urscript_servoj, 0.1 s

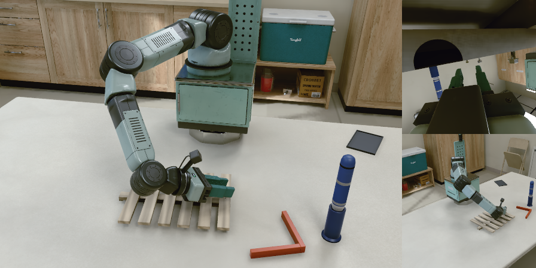R joints 37 92 49 78 -3 70 53, 421 83 59, -47 81 -35, -86 -50 0, 32. Camera 1276 149 682, -87 -14 -47, -16 99 1
servoj([0.6383, 1.5997, 0.8485, 1.3608, -0.0441, 1.2291, 0.9206])
rq_move(168)

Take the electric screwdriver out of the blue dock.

servoj([0.6219, 1.5091, 0.8871, 1.4303, -0.0619, 1.1995, 0.9842])
